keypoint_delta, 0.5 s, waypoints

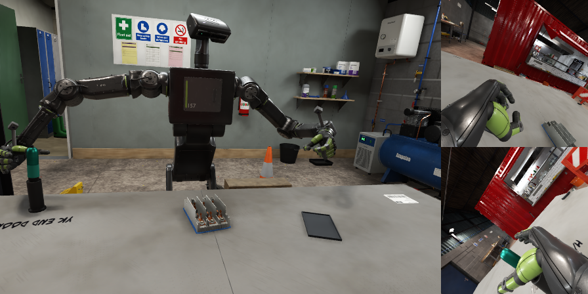R -576 262 775, 96 -10 -27, -28 -13 -95, 96, tips 15 -12 123, 21 105 124, 4 106 125, -13 107 122, -28 104 103. L 330 230 895, -80 41 -43, -39 18 90, 9, tips 18 -30 106, 18 -64 108, 6 -44 74, -10 -40 66, -21 -39 60. Base. Camera 441, 2 25 97, 100 -6 0

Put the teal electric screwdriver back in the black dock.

R463501508500498501500498501t500501500i500501500m500500500r500500500l500501500 L500500500498501504502499496t499500500i500500500m500500499r500500500l500500500 B500500500
